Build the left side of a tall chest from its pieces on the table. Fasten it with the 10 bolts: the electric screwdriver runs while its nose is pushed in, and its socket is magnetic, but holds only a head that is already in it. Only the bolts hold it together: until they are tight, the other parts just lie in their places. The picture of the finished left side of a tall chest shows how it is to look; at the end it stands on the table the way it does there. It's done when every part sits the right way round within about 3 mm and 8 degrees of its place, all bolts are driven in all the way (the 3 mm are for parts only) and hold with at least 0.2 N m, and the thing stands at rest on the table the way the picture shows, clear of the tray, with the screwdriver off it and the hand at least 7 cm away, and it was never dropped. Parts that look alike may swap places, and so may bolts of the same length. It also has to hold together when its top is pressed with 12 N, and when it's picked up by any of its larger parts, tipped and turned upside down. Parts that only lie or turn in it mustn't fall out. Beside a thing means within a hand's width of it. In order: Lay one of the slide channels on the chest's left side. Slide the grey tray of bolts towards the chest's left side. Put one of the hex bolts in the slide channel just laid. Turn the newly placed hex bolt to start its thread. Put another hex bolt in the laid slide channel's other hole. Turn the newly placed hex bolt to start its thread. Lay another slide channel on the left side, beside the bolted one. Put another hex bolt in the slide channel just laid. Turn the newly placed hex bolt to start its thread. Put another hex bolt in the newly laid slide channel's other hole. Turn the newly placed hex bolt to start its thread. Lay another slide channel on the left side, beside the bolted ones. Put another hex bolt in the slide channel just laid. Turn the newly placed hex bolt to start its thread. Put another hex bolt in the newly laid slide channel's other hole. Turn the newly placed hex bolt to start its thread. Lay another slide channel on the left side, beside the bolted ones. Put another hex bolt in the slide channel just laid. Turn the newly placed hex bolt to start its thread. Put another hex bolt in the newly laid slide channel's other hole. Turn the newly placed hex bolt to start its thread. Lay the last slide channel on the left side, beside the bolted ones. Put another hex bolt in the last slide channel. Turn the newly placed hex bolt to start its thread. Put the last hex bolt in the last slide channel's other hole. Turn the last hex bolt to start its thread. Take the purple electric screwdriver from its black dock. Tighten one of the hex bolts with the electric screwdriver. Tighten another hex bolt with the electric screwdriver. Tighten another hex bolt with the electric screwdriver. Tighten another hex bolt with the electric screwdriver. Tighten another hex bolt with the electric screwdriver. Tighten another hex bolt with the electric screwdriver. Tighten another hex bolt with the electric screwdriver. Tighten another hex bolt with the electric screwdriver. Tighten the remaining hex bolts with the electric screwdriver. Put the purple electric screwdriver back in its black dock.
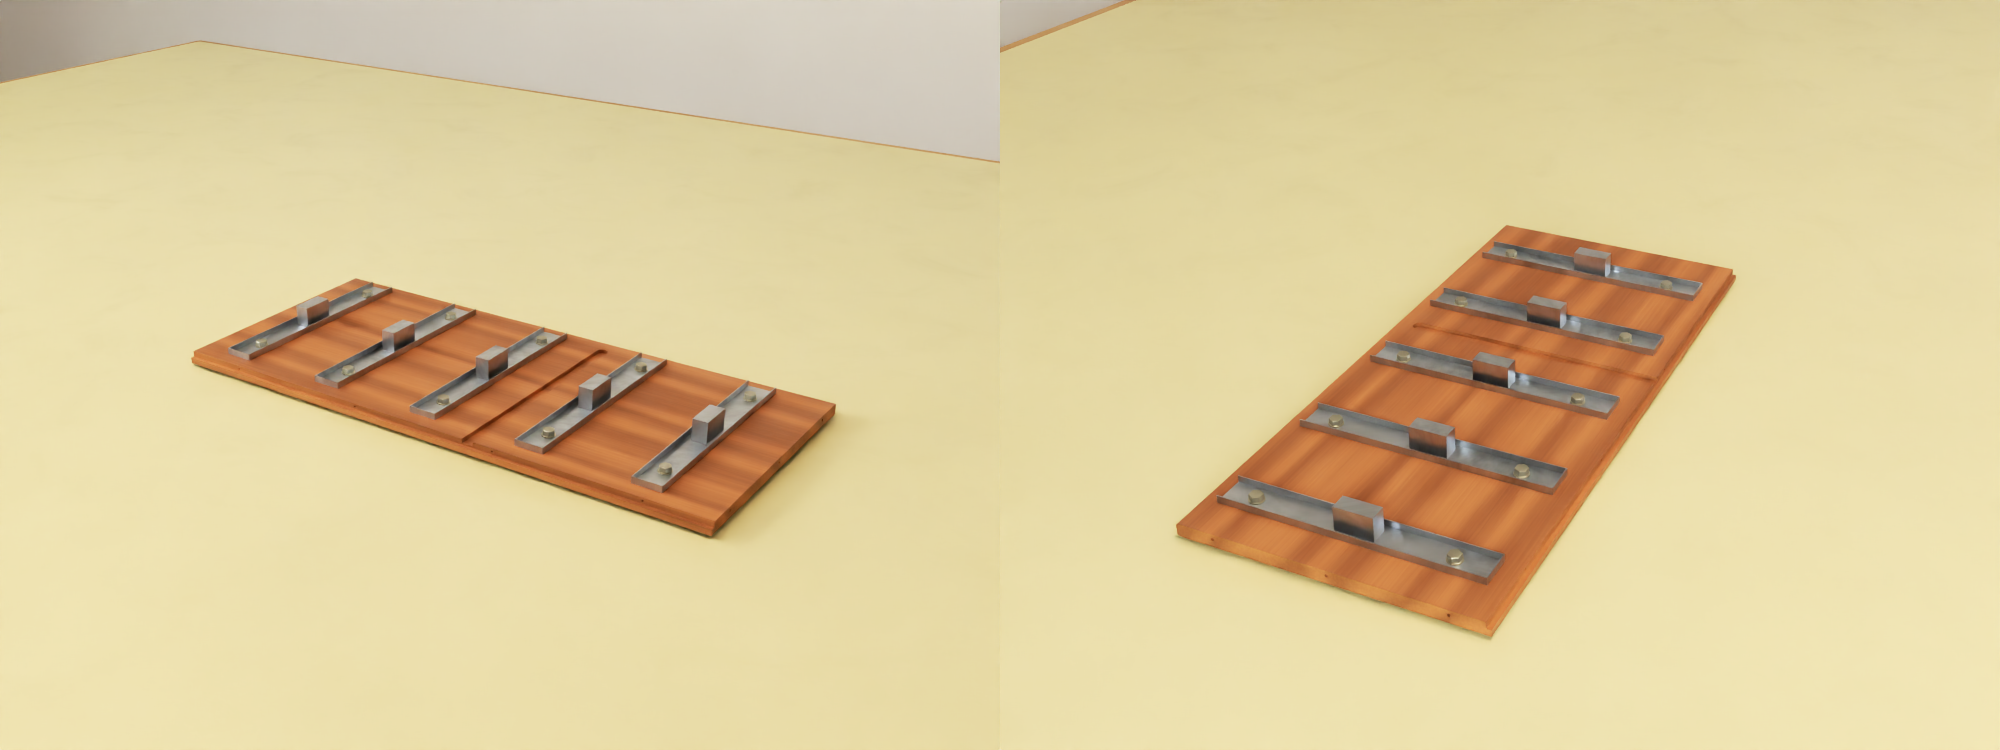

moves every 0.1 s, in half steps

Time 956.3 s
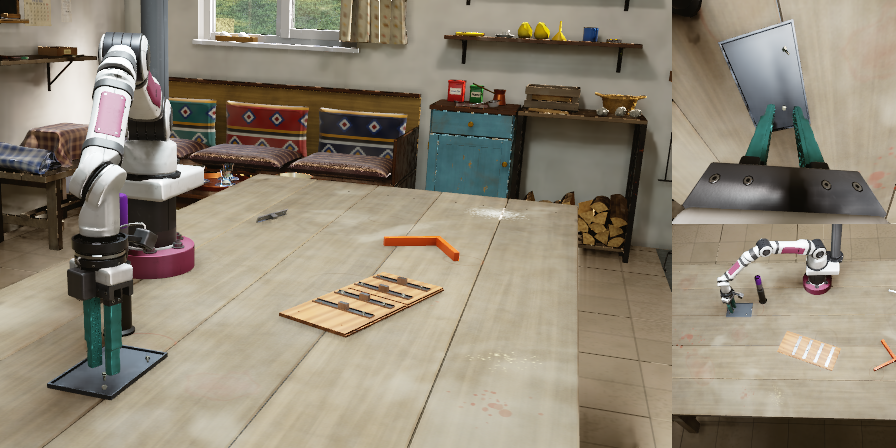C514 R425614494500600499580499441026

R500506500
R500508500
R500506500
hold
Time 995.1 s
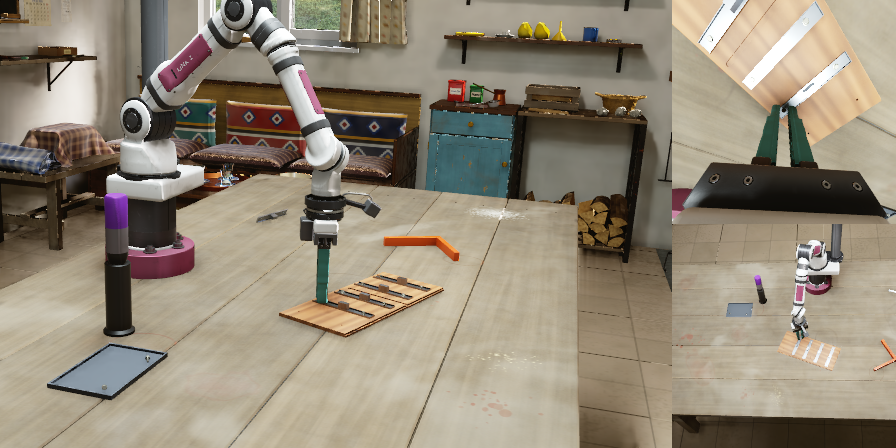C514 R497616575500600499519499402011

R500500500500390500500
R500500500500390500500
R500500500500390500500
R499500498501390502500
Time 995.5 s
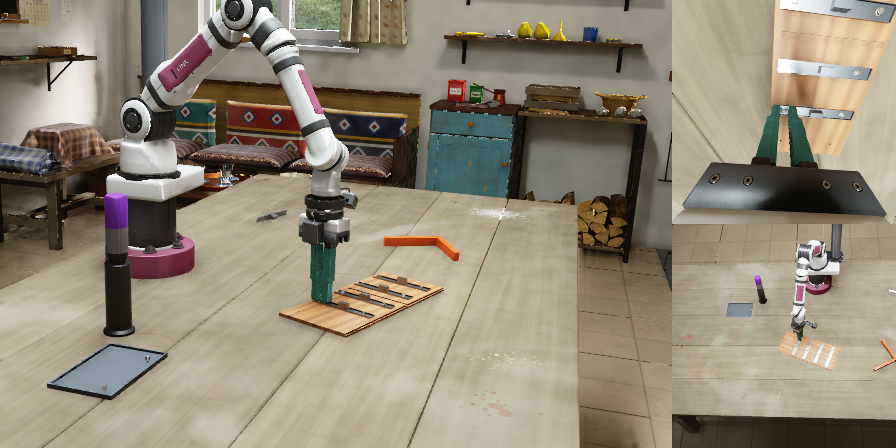C514 R496616575500600499586499448011

R500500500501390502500
R500500500500392500500
R500500500500390500500
R500500500500390500500
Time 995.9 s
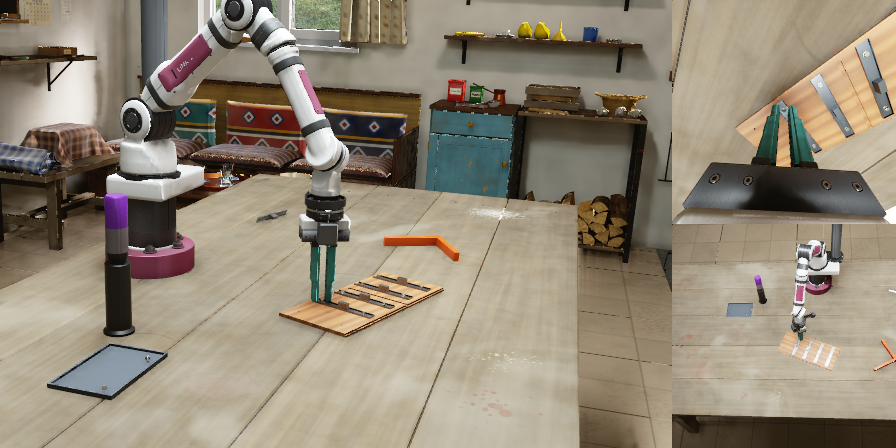C514 R497616574500600500596500529011

R500500500500390500500
R500500500500390500500
R500500500500390500500
R500500500500390500500
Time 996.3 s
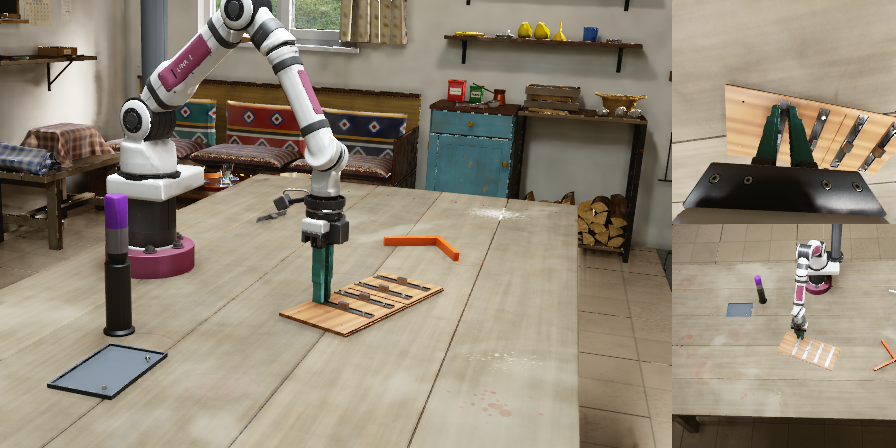C514 R497616574501600500542500591011

R500500500500390500500
R500500500498390501500
R500500500498390501500
R500498500500406500500
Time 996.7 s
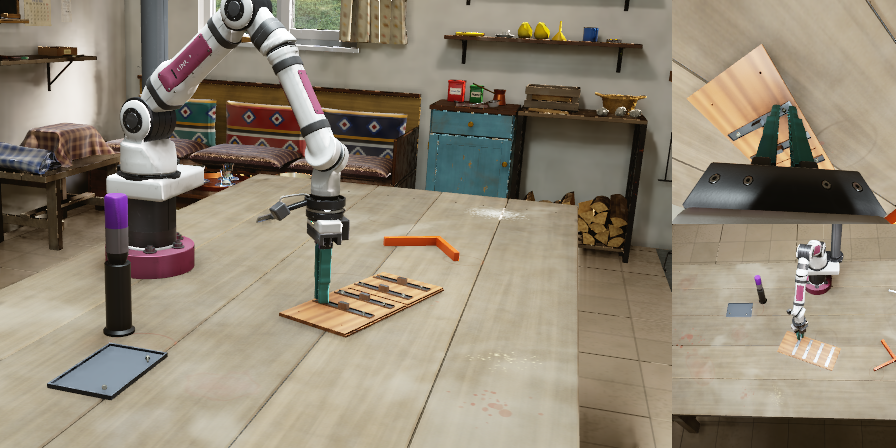C514 R497616575500600500462500593011

R500498500500446500500
R500500500500484500488
hold
hold
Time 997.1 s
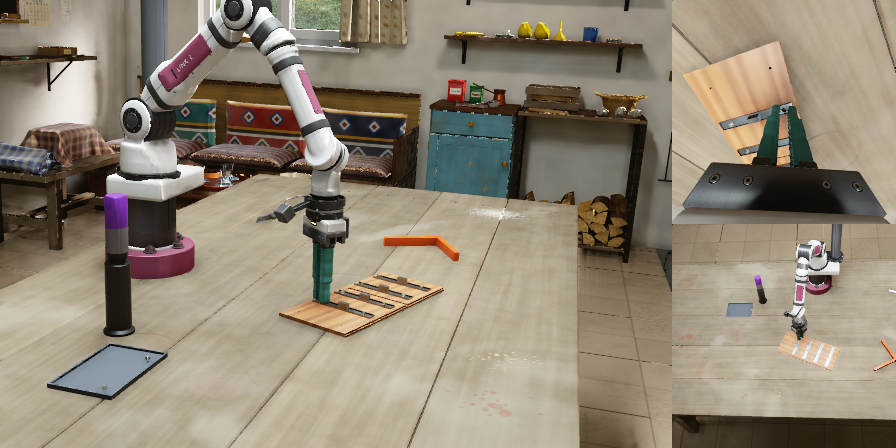C514 R497616575500600500449500586005

R500500500500500500500
hold
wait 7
R500500500500502500500
R500502500500530500500
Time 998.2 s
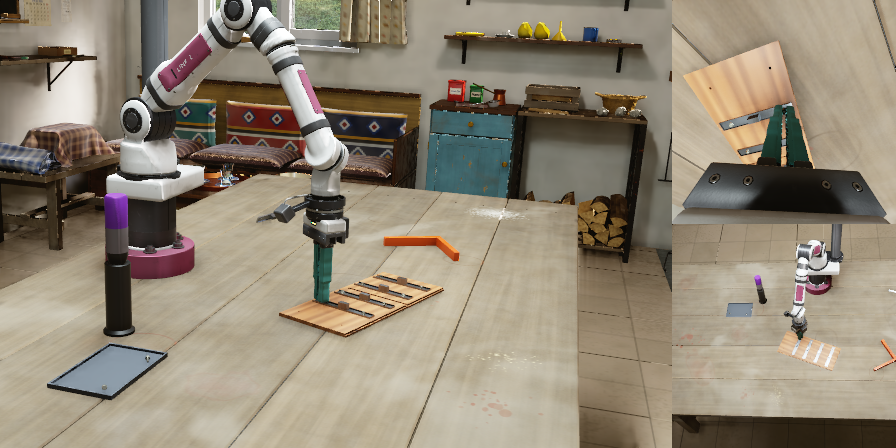C514 R497616575501600500452500588004

R500502500500570500500
R500504500500594500500
R500504500500600500500
R500504500500600500500
